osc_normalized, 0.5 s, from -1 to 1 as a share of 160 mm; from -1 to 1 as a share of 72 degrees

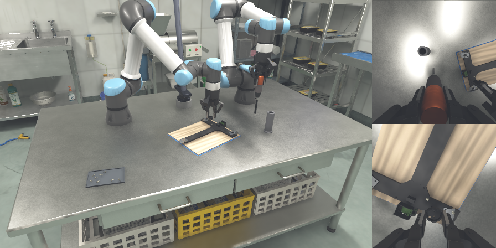R 303 50 72, 0 -1 -100, -72 -69 0, 29. L 391 270 263, 0 0 -100, 0 -100 0, 35. Camera 1451 -522 700, -82 31 -48, 35 94 0

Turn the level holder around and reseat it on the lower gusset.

[-0.003, 0.007, 0.000, 0.000, 0.004, 0.483, 0.99, 0.000, 0.000, 0.000, 0.000, 0.000, 0.000, 0.99]
